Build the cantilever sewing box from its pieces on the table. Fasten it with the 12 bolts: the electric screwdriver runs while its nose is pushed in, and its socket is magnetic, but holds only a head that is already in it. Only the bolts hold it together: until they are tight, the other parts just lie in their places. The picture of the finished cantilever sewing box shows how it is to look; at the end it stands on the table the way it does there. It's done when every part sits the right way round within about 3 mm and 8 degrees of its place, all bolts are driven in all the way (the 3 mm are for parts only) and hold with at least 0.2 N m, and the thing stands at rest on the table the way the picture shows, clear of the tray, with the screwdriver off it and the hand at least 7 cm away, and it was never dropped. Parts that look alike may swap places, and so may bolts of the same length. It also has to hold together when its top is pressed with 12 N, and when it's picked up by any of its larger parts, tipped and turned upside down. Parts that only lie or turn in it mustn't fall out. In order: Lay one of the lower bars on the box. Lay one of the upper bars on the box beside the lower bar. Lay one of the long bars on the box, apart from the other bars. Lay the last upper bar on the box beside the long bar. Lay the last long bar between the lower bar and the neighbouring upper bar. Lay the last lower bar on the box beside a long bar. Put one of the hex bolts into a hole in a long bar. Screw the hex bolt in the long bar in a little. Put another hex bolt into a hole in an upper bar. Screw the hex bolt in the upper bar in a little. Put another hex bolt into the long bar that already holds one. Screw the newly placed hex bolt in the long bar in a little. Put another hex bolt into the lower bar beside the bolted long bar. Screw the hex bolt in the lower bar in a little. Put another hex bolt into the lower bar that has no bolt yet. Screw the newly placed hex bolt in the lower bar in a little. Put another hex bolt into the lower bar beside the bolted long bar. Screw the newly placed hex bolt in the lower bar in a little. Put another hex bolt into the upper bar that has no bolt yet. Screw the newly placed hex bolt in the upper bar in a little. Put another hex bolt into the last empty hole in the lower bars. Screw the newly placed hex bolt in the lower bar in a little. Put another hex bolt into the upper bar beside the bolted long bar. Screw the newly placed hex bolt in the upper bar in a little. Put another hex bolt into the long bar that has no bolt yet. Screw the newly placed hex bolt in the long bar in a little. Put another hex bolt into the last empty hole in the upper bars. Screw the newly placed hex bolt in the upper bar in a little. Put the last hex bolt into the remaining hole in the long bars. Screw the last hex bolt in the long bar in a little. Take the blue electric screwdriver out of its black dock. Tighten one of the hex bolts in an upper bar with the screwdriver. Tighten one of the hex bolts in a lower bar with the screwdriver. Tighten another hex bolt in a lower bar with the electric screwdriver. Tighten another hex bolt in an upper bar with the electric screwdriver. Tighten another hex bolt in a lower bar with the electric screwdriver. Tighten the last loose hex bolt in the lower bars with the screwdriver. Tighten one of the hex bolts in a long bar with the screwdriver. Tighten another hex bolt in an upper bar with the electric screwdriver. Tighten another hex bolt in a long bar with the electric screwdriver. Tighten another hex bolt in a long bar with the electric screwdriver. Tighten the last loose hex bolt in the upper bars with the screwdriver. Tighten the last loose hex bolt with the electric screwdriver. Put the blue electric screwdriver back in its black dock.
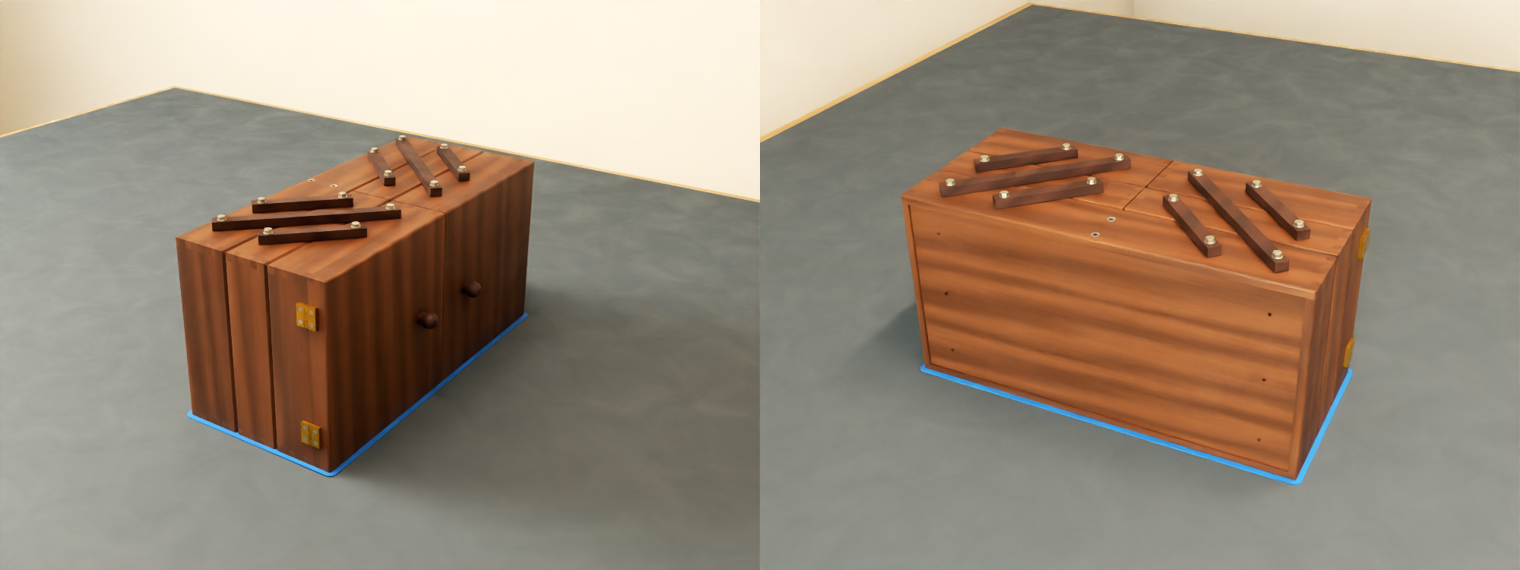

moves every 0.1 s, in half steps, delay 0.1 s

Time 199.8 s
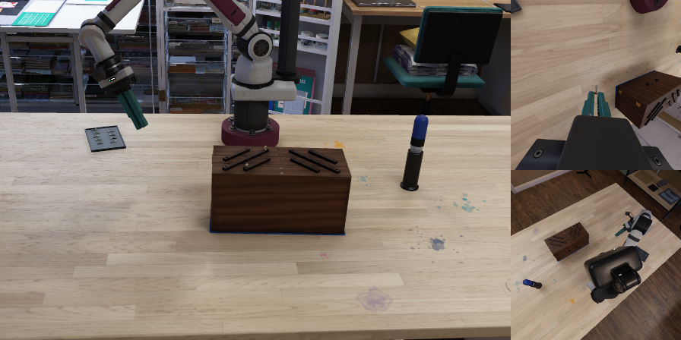C529 R438667606549585479585448490006

R571468413457466485500
R573466414455466484500
R575464414452468485500
R575464416450470484500
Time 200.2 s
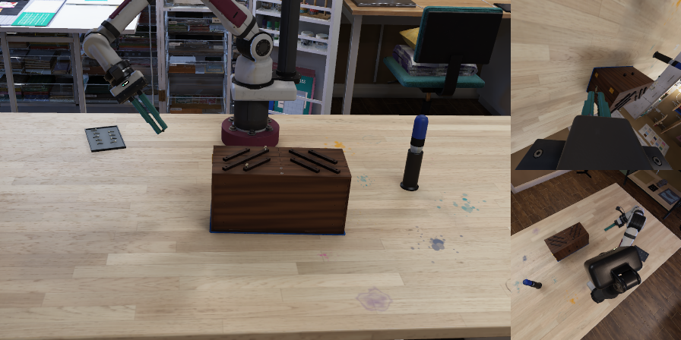C529 R454661587565570470576442528006

R576466419448472486500
R575468421445474487500
R576472423443476486500
R576474425441478485500
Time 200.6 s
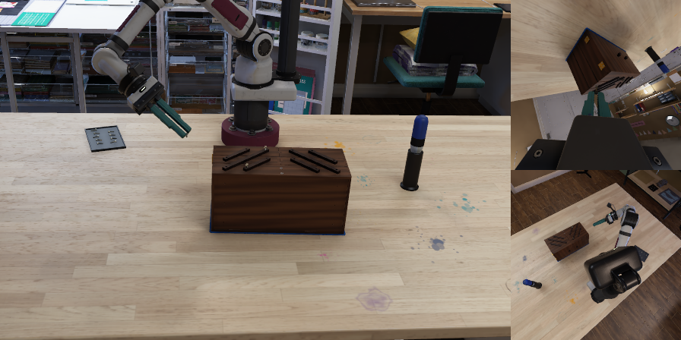C529 R472653568579548462559455567006

R573480426441482487500
R569490431441484487500
R560506445446490489500
R546520459457494491500
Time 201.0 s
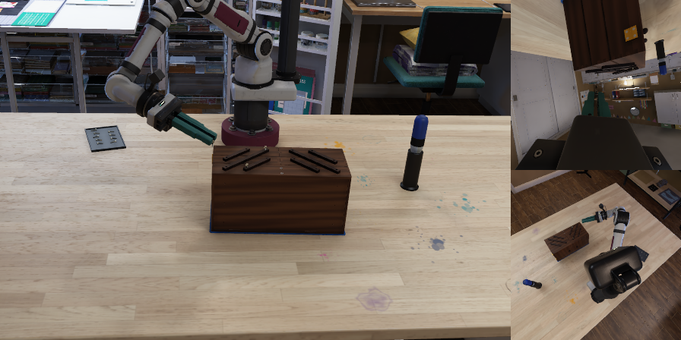C529 R485650556587526459547479586006

R531528473470496494500
R518528485482500498500
R508524494
R501514498498500499500
